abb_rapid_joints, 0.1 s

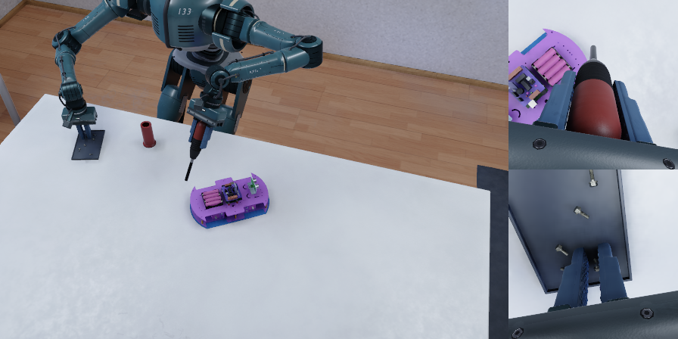R joints 53 36 -63 93 61 -94 17, 474 -183 15, 0 0 -100, 53 -85 0, 12. L joints 128 76 -123 119 81 -63 38, 479 328 233, 52 -7 -85, -14 -99 -1, 35. Torso joints 347. Base. Camera 1404 1029 1378, -59 -32 -74, -48 88 0
T_ROB_R: MoveAbsJ [53.1,36.2,-63.5,92.9,61.1,-93.8,16.9], vmax, fine, tool0;
T_ROB_R: g_MoveTo 12.0;
T_ROB_L: MoveAbsJ [127.8,75.5,-122.9,119.3,80.5,-63.0,37.8], vmax, fine, tool0;
T_ROB_L: g_MoveTo 35.4;
Set_torso [347.3];
Set_base [0.0,0.0,0.0];

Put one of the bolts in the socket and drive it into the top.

T_ROB_R: MoveAbsJ [53.1,36.1,-63.5,92.9,61.0,-93.7,16.9], vmax, fine, tool0;
T_ROB_R: g_MoveTo 0.0;
T_ROB_L: MoveAbsJ [127.9,75.6,-122.8,119.4,80.6,-63.1,37.8], vmax, fine, tool0;
T_ROB_L: g_MoveTo 0.1;
Set_base [0.0,0.1,0.0];
